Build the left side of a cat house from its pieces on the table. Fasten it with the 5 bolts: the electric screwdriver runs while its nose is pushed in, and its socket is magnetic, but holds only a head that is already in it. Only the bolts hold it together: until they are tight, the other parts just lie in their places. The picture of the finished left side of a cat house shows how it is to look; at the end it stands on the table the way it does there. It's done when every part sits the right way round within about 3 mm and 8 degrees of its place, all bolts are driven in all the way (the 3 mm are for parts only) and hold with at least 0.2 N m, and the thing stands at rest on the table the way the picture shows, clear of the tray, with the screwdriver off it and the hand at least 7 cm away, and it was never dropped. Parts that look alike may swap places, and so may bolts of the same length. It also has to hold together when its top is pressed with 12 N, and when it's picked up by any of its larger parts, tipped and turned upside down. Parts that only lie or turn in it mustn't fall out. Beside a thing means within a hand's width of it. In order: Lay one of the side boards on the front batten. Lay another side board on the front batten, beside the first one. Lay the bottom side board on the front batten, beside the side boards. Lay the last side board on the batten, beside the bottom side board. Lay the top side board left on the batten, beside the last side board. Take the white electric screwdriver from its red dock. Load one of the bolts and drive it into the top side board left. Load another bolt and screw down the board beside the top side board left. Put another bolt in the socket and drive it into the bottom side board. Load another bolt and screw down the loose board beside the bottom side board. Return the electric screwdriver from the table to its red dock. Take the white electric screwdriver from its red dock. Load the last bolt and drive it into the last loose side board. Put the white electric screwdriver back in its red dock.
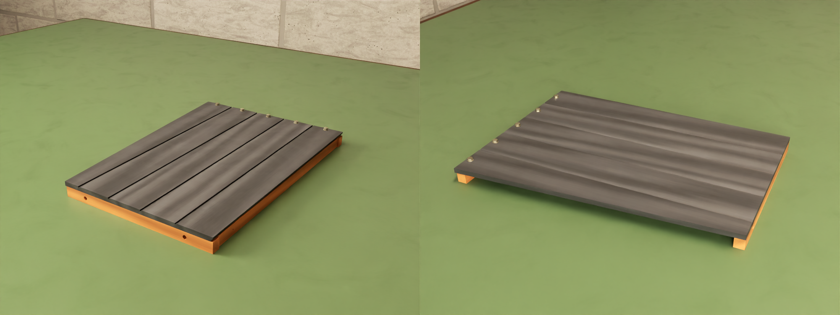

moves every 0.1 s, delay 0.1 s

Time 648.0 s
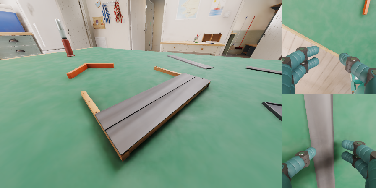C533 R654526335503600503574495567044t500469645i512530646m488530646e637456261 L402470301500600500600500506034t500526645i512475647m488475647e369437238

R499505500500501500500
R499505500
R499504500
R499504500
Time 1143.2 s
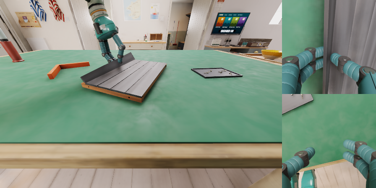C533 R601493307500600500597500478049t500467646i512532647m488532647e637439242 L476523355531594487586467462005t500511644i512489645m488489646e411462305

L500498500500499501500t500509502i500492501m500492501
L500499500501499502500t500506501
L500499500501500503500t500506500i500495500m500495500
L500499500501500503500t500504500
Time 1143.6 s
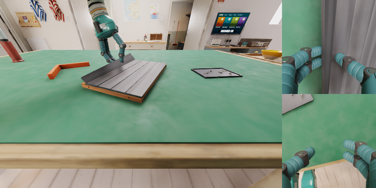C533 R601493307500600500597500478049t500467646i512532647m488532647e637439242 L476523355529595488587469463023t500521645i512481646m488480646e412461305

L501499500501500502500t500504500i500496500m500496500
L501500499501500502500
L501501499501500503500t500504500i500496500m500496500
L501502499501500503500
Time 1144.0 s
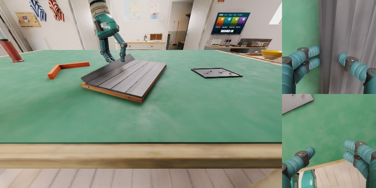C533 R601493307500600500597500478049t500467646i512532647m488532647e637439242 L476522355525596489588472462031t500525645i512476646m488476646e413460305

L502502499501500502500t500504500i500496500m500496500
L502501500501500502500
L502501500501500503500t500503500i500496500m500496500
L502501499501500503500
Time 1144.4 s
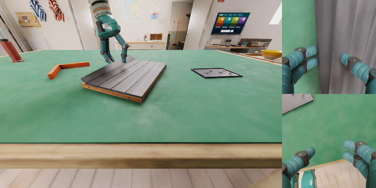C533 R601493307500600500597500478049t500467646i512532647m488532647e637439242 L477523355522597491589476462040t500529645i512472646m488472646e414459306

L501501499501500502500t500504500i500497500m500496500
L500502500501500502500i500498500
L501503500501500503500t500504500i500497500m500497500
L502502499501500503500
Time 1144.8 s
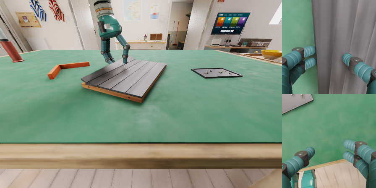C533 R601493307500600500597500478049t500467646i512532647m488532647e637439242 L477524354518598492590480462047t500533645i512469646m488468646e415459306

L502502499501500502500t500503500i500496500m500496500
L502502499501500502500m500497500
L502502499501500503500t500504500i500496500m500496500
L502502499501500503500
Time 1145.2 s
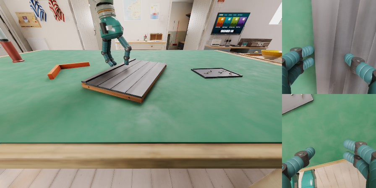C533 R601493307500600500597500478049t500467646i512532647m488532647e637439242 L478525354514599494591484461053t500536645i512465646m488465646e416458307

L502502499501500503500t500504500i500496500m500496500
L502502499502500503500
L502501500
hold
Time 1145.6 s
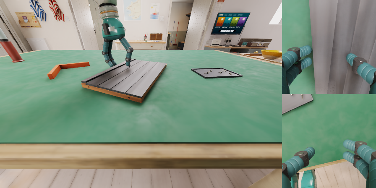C533 R601493307500600500597500478049t500467646i512532647m488532647e637439242 L479526354510599496591489461061t500540645i512462646m488462646e418458307

hold
hold
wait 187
L500500502t500498500i500502500m500502500
L499500506499500498500t500496500i500503500m500503500
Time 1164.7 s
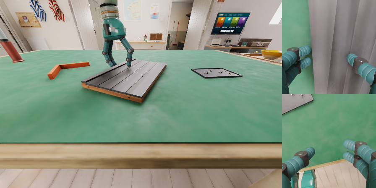C533 R601493307500600500597500478049t500467646i512532647m488532647e637439242 L479526354510599496592489461061t500540645i512461646m488461646e418458307

L499500510498501496500
L500500513498501495500t500497500i500503500m500503500
L502500514498500495500t500497500i500503500m500503500
L503502514498500495500t500497500i500503500m500503500
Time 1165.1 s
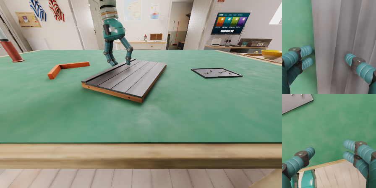C533 R601493307500600500597500478049t500467646i512532647m488532647e637439242 L479525359517598493590482461054t500536645i512465646m488465646e420460308

L504503514498500495500t500497500i500503500m500503500
L503503515498500495500t500497500i500503500m500503500
L502503513498500496500t500497500i500503500m500503500
L501504507499500497500t500497500i500503500m500503500
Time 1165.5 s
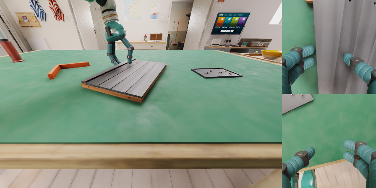C533 R601493307500600500597500478049t500467646i512532647m488532647e637439242 L481527365524597489589474462047t500532645i512468647m488468647e426463309

L501503503500500498500t500497500i500503500m500503500
Lt500500501i500501500m500501500
L500501500t500501500
hold
hold
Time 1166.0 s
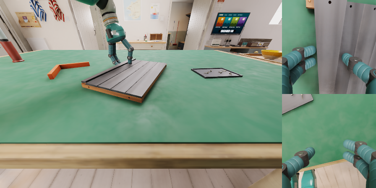C533 R601493307500600500597500478049t500467646i512532647m488532647e637439242 L481528366525596489588473462044t500531645i512470647m488470647e427464309

L500500500
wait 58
L500500500499500499500
L499500500499500498500t500497500i500503500m500503500
L499500500499500498500
L499500500499500497500t500497500
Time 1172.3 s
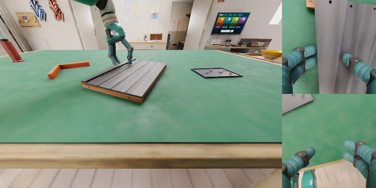C533 R601493307500600500597500478049t500467646i512532647m488532647e637439242 L481527366527595488588470462041t500530645i512472647m488472647e426465309

L500500500499500497500t500497500i500503500m500503500
L500500500499500497500t500497500
L501500500499500498500t500497500i500503500m500503500
L501500500499500499500t500497499i500503499
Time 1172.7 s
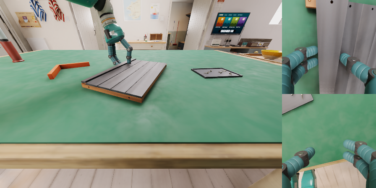C533 R601493307500600500597500478049t500467646i512532647m488532647e637439242 L481527366531594487586466463035t500526645i512474647m488474647e426466309

Lm500503499
L500500500t500497500i500503500
Lt500498500i500502500
hold
